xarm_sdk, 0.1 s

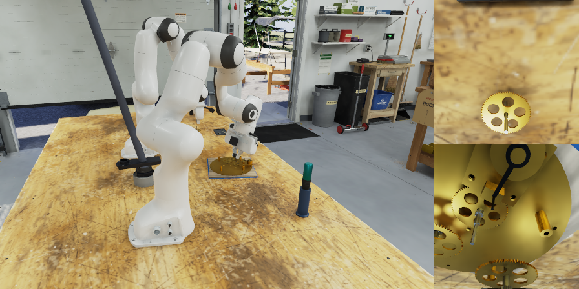R 426 -18 82, -36 -10 -93, 26 -97 1, 8. L 394 559 85, 0 0 -100, -10 -99 0, 18. Camera -75 -1236 654, 29 88 -37, 95 -32 0
right.set_servo_cartesian([426.1, -17.9, 82.4, 179.5, 21.9, 14.6])
right.set_gripper_position(82)
left.set_servo_cartesian([393.6, 559.3, 85.3, 179.9, 0.0, -6.0])
left.set_gripper_position(190)

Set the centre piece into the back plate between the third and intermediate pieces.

right.set_servo_cartesian([427.1, -11.5, 62.4, 179.3, 21.6, 14.8])
right.set_gripper_position(0)
left.set_servo_cartesian([393.4, 559.3, 85.3, 179.8, 0.1, -6.0])
